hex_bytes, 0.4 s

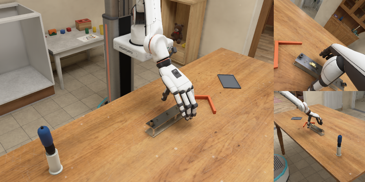R 194 651 881, 1 100 0, 69 -1 -72, 136, tips 22 -15 175, 29 146 178, 5 147 178, -18 146 174, -42 144 148. Base. Camera 717, 1 55 84, 100 -1 0

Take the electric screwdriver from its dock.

8018037E880080080000080080080080080080080080080080380F7FB80980E7FC800800800
